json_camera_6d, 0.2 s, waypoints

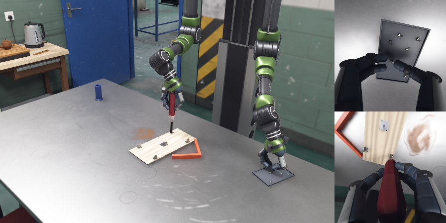R 25 -22 1511, -1 89 46, -89 -22 40, 19, tips 0 -18 145, 12 18 146, -12 17 146. L 437 238 1324, 2 87 49, 54 41 -74, 12, tips 0 15 129, 12 -14 130, -12 -14 130. Base. Camera 836, 2 -89 -46
{"right": {"position": [0.025, -0.022, 1.511], "rotation": [-0.454, 0.406, -0.793, -0.891, -0.220, 0.397], "gripper": 0.019, "thumb": [0.000, -0.018, 0.145], "index": [0.012, 0.018, 0.146], "middle": [-0.012, 0.017, 0.146]}, "left": {"position": [0.437, 0.238, 1.324], "rotation": [0.841, -0.278, 0.464, 0.541, 0.407, -0.736], "gripper": 0.012, "thumb": [0.000, 0.015, 0.129], "index": [0.012, -0.014, 0.130], "middle": [-0.012, -0.014, 0.130]}, "base": [0.000, 0.000, 0.000]}

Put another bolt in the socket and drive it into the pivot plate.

{"right": {"position": [0.025, -0.017, 1.514], "rotation": [-0.453, 0.406, -0.793, -0.891, -0.219, 0.397], "gripper": 0.004, "thumb": [0.000, 0.000, 0.138], "index": [0.012, 0.001, 0.140], "middle": [-0.012, 0.001, 0.139]}, "left": {"position": [0.436, 0.239, 1.323], "rotation": [0.639, -0.386, 0.665, 0.769, 0.302, -0.564], "gripper": 0.012, "thumb": [0.000, 0.016, 0.129], "index": [0.012, -0.013, 0.130], "middle": [-0.012, -0.014, 0.130]}, "base": [0.000, 0.000, 0.000]}
